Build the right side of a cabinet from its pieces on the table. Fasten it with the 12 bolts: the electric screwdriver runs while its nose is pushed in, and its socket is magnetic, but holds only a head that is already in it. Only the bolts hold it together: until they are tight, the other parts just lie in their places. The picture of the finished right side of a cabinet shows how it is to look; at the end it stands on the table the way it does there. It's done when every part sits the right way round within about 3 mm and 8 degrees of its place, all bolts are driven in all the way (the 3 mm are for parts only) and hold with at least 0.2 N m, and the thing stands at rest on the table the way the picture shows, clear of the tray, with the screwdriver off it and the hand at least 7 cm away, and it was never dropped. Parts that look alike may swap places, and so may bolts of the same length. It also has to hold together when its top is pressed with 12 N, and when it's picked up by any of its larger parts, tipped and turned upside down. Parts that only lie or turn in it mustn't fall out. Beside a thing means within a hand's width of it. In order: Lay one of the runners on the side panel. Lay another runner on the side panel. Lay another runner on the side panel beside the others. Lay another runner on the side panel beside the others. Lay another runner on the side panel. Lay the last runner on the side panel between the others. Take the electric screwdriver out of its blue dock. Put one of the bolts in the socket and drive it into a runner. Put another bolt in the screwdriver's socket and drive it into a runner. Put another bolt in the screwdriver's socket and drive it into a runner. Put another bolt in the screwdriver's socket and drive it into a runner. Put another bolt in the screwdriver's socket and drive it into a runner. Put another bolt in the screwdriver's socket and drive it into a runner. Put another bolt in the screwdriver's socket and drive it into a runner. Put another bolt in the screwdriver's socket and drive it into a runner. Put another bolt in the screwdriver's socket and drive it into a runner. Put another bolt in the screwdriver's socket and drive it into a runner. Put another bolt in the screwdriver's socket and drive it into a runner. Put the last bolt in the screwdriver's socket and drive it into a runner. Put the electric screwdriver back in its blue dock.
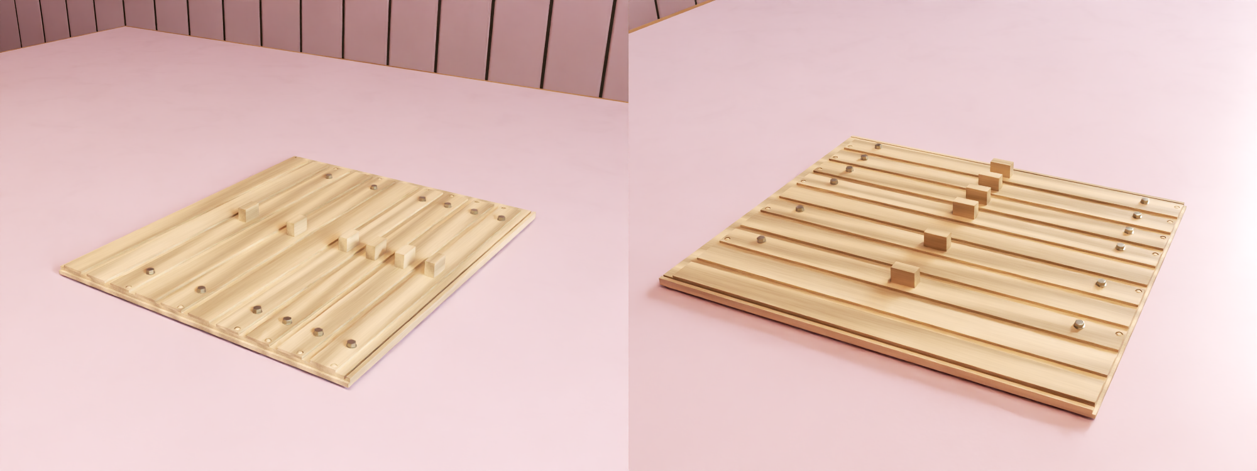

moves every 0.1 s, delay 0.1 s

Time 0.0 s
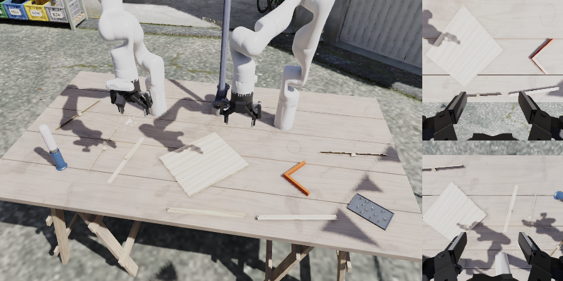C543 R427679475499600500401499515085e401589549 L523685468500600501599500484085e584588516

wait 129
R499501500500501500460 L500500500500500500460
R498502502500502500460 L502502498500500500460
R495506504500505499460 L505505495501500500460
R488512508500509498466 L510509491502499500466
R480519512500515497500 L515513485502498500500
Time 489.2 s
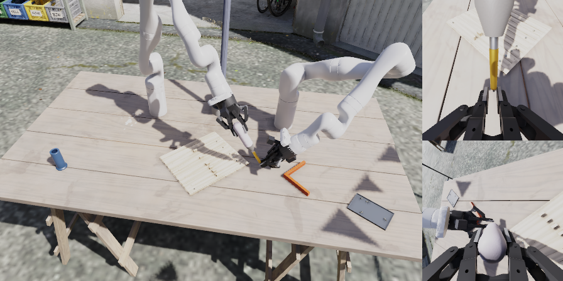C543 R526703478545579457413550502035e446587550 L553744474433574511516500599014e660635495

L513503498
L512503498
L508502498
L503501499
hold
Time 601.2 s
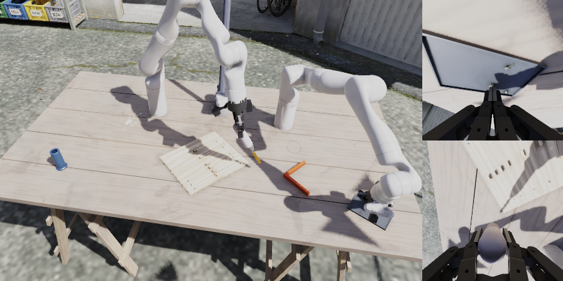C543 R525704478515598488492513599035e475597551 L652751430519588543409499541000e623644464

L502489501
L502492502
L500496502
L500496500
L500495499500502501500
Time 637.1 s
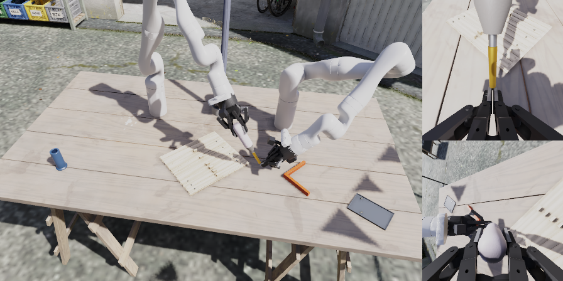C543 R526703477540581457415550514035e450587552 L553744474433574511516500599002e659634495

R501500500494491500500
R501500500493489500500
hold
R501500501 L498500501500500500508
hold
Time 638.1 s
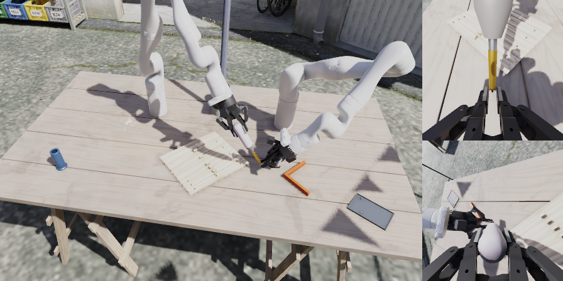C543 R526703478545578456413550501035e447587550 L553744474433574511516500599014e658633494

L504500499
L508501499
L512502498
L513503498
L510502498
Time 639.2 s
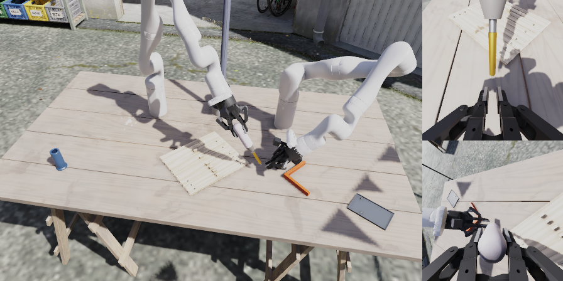C543 R526703478545578456413550501035e447587550 L559745473433574511516500599014e662635498

hold
hold
hold
hold
hold
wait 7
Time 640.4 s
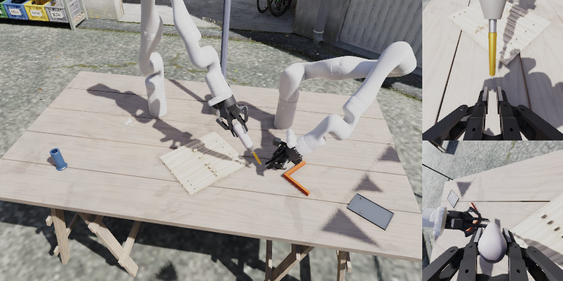C543 R526703478545578456413550501035e447587550 L559745473433574511516500599014e662635498

hold
hold
hold
hold
hold
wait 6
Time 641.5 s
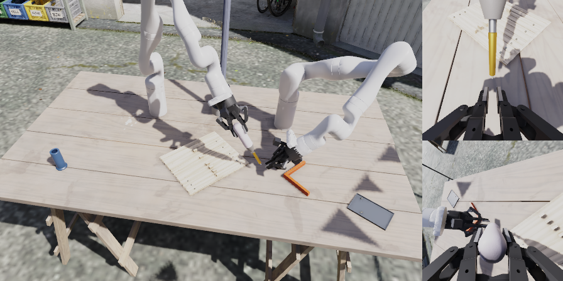C543 R526703478545578456413550501035e447587550 L559745473433574511516500599014e662635498

hold
hold
hold
hold
hold
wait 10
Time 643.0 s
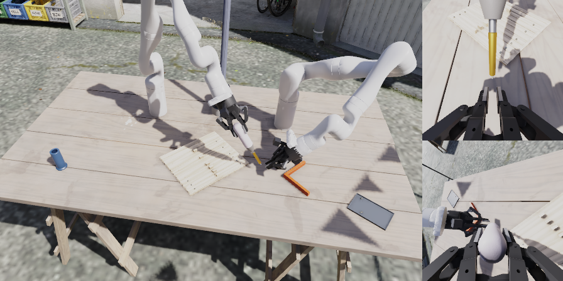C543 R526703478545578456413550501035e447587550 L559745473433574511516500599014e662635498

hold
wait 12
L500500500500500500497
R499498500 L501499499
R498497500 L503498498
R493496499500500500500 L508495494500500498500
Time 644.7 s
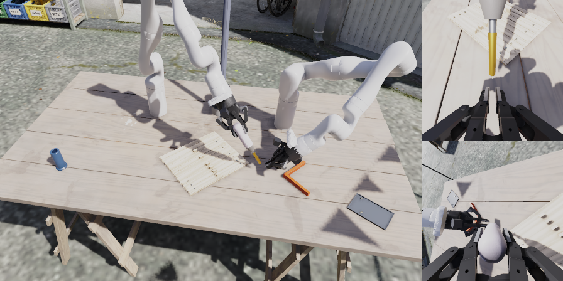C543 R526703478545578456413550501035e447587550 L559745473433574511516500599011e663635498

R487496498501500501500 L514493490501499496500
R476495496501501501500 L524491485501498494500
R465495494502502502500 L533491482501497492500
R454497492502503503500 L541492478501497490500
R449498491502504504500 L544495476501497489500
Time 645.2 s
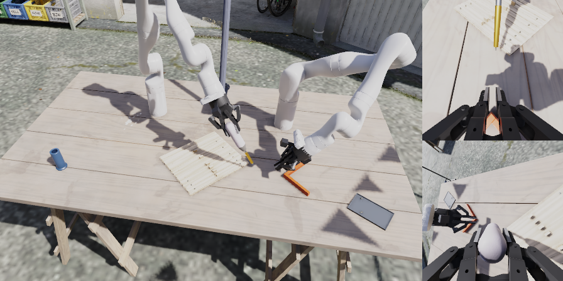C543 R514701476541580457412547504035e436585551 L571740466441580510512497599011e659625504

R447499490502504504500 L547498474501496489500
R447500489503504504500 L548500474501496489500
R446499488503504504500 L548502473501496488500
R446497488502504504500 L547502473501496488500
R445498488502504505500 L547502473500496488500
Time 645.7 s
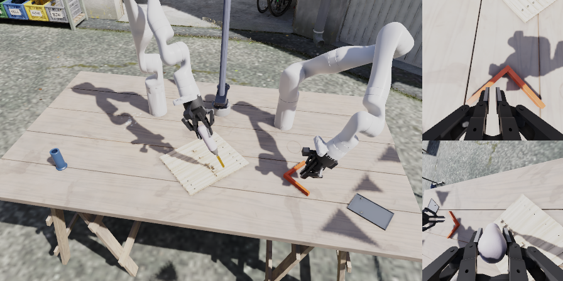C543 R486701470532585458409540512035e423584554 L596740452457590507504494600011e654620504

R445500489502504505500 L548503474500496488500
R450502490502503504500 L547505474500496489500
R457504490502503503500 L549506474500496489500
R469505492501503503500 L549507474499496488500
R478505494501502502500 L548506474499495488500
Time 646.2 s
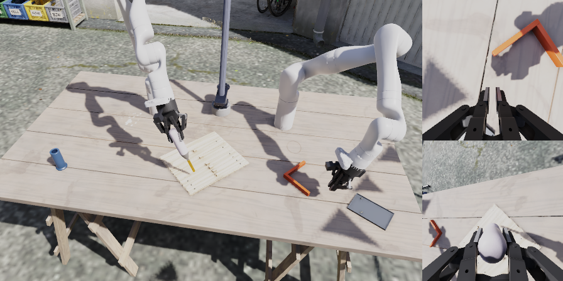C543 R461702465523589460407533519035e416584555 L621742439475597505495494600011e651621499

R489504497 L546506474499495489500
R495503499 L545507475499496489500
R500502500 L540508478499496490500
L534510482499497491500
L525510487499498493500
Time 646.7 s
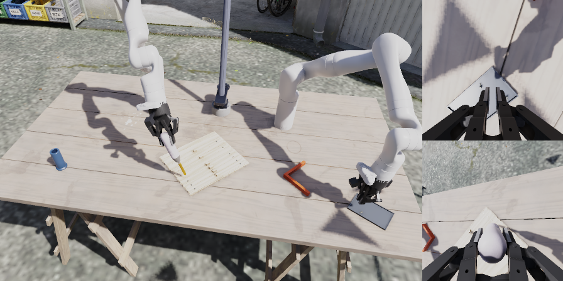C543 R456704464521589460407531520035e415585553 L645745426493600502486497599011e648625491

L515510491499498496500
L507507494499499497500
L503505498
L500503499
hold
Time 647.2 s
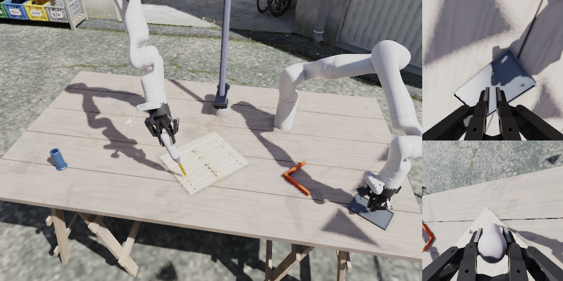C543 R456704464521589460407531520035e415585553 L651749422499600501484499599011e648628489

hold
hold
hold
hold
hold
hold
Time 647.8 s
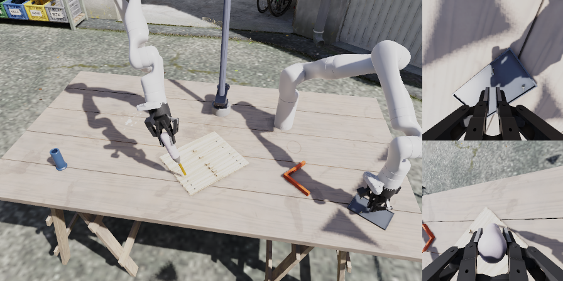C543 R456704464521589460407531520035e415585553 L651749422499600501484499599011e648628489

hold
hold
hold
hold
hold
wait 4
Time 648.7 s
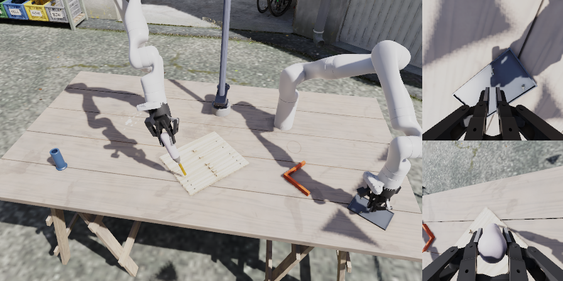C543 R456704464521589460407531520035e415585553 L651749422499600501484499599011e648628489

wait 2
R499500501 L499500500
R497503503 L497501500500501500500
R496505504 L493502499500502500500
R496505504 L488504497500503500500
R497504502 L486505497500503500500e499503497
R498503501 L489506498
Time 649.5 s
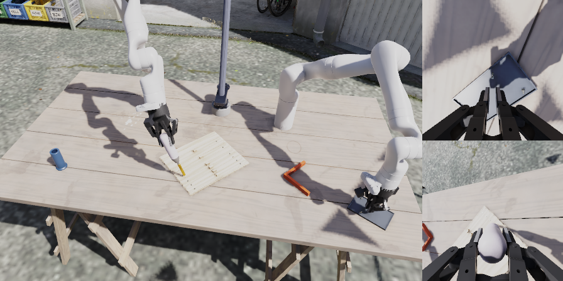C543 R455706465522589460407531520035e414585553 L647750422499600501487499599011e647628487

R500502500 L495505499500501500500
R501501499 L498505500
R500501499 L500505500
R500501499 L501504500
hold
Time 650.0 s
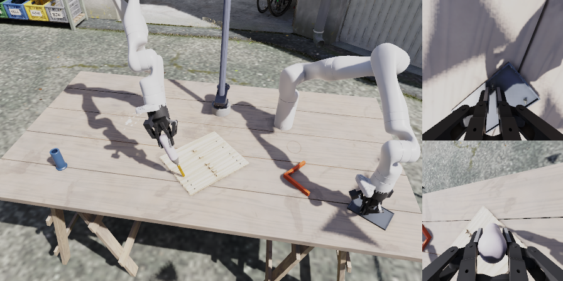C543 R455708465521589460407531520035e414585552 L645753421499600501489499599011e647630486

R499500500500500501500
R502499500500500503500
R506497500500500506500
R511496499501500509500
R515496498501501511500
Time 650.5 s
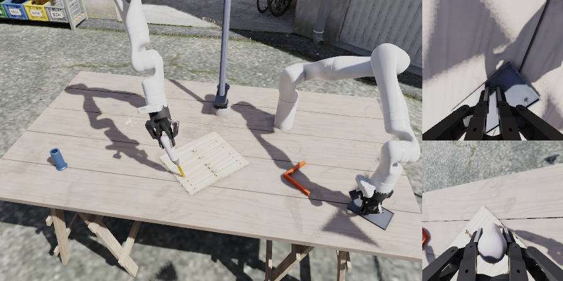C543 R457708465517590461406527519035e420585551 L645753421499600501489499599011e647630487

R518496498501501512500
R520496498501500513500
R521497497502500512500
R518499497501500510500
R513501498501500507500
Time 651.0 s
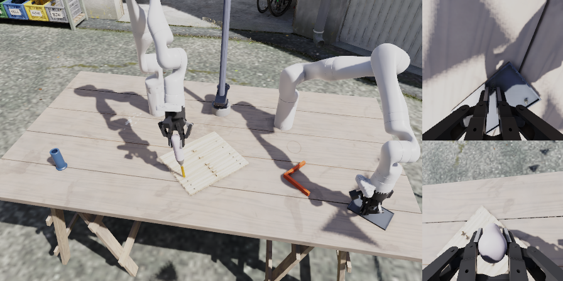C543 R467707463497593464402505521035e434587545 L645753421499600501489499599011e647629487

R507501499500500504500
R503502499
R501502500
hold
hold
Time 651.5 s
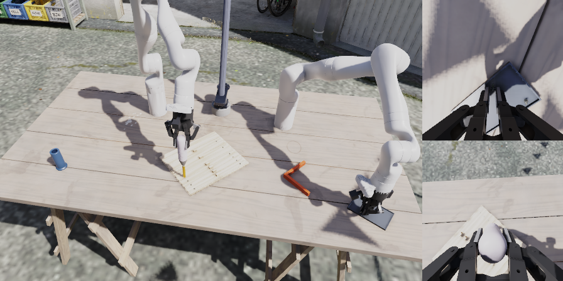C543 R469707463492593465402500521035e437588543 L645753421499600501489499599011e647630487

hold
hold
hold
hold
hold
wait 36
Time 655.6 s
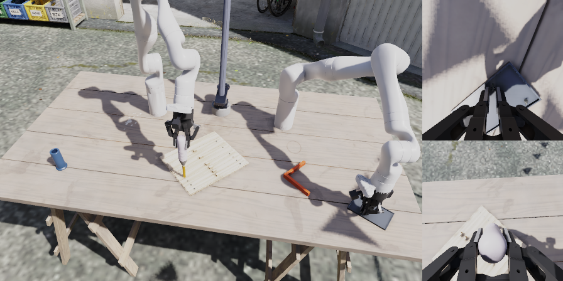C543 R470707463492593465402499521035e437588543 L645753421499600501489499599011e647630487

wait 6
L500501501500500500489
R501503500
R501505500
R501506500 L500502501
R500506500
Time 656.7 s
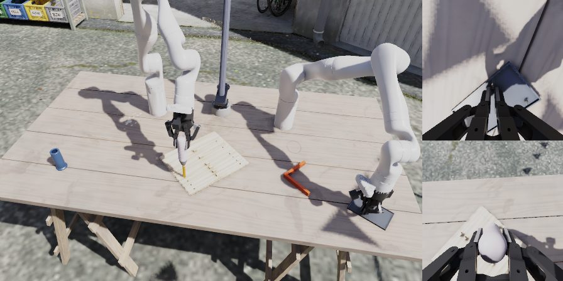C543 R470707463492593465402499521035e437588543 L645753421499600500489500599006e647629487

R500506500
R500506500
R500506500 L500500500
L500498500
R500507500 L500493500
